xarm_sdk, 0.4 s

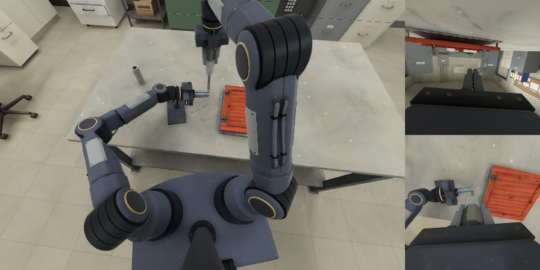R 558 -123 285, 1 1 -100, -2 -100 -1, 34. L 558 -114 96, -2 -98 -18, 100 -2 0, 2. Base. Camera 37 -10 688, 45 -7 -89, -16 -99 0
right.set_servo_cartesian([558.3, -123.5, 284.6, -179.7, -0.7, -0.9])
right.set_gripper_position(266)
left.set_servo_cartesian([558.4, -113.9, 95.7, 178.9, 79.8, 87.9])
left.set_gripper_position(14)
base.move(0.0, 0.0, 0.0)

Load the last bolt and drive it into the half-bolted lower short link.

right.set_servo_cartesian([556.4, -125.5, 272.4, -179.7, -0.7, -1.0])
right.set_gripper_position(8)
left.set_servo_cartesian([558.4, -113.8, 95.7, 178.8, 79.8, 87.9])
left.set_gripper_position(3)
base.move(0.0, 0.1, 0.0)
